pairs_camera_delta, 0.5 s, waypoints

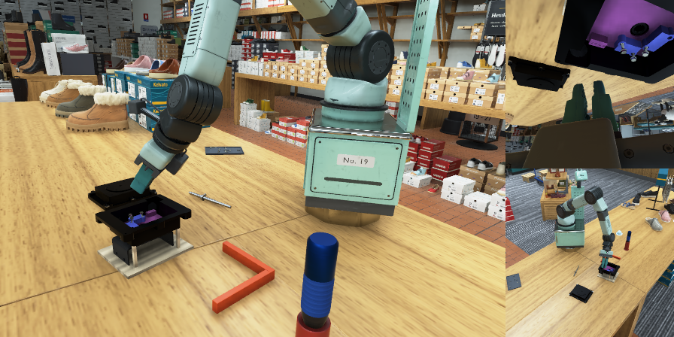R -224 29 712, -56 64 52, -25 46 -85, 11. Camera 389, 4 -95 -32

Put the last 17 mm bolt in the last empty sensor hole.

position x=-73 y=-63 z=+159 rotation rx=+16.0 ry=-18.3 rz=-17.5
